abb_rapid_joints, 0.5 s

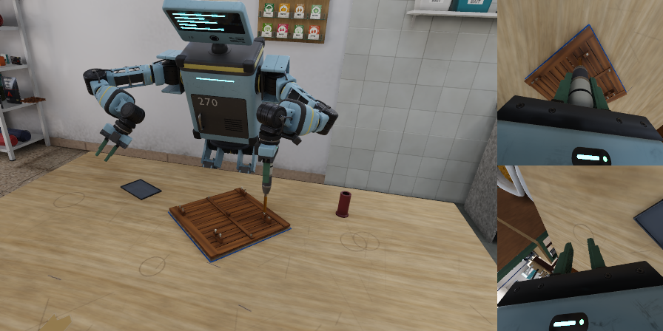R joints 104 58 -101 123 -141 93 -133, 492 -352 135, 46 -45 -77, -24 77 -59, 28. L joints 90 45 -58 87 73 -104 -55, 556 323 183, 1 0 -100, 100 0 1, 31. Torso joints 435. Base. Camera 1493 474 646, -89 -20 -41, -24 97 4
T_ROB_R: MoveAbsJ [104.2,58.3,-101.0,122.7,-141.4,92.8,-133.2], vmax, fine, tool0;
T_ROB_R: g_MoveTo 27.8;
T_ROB_L: MoveAbsJ [90.3,45.4,-57.7,87.0,72.5,-104.0,-54.9], vmax, fine, tool0;
T_ROB_L: g_MoveTo 30.8;
Set_torso [435.1];
Set_base [0.0,0.0,0.0];

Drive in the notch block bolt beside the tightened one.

T_ROB_L: MoveAbsJ [90.3,45.1,-57.8,86.6,72.3,-104.0,-55.3], vmax, fine, tool0;
T_ROB_L: g_MoveTo 0.0;
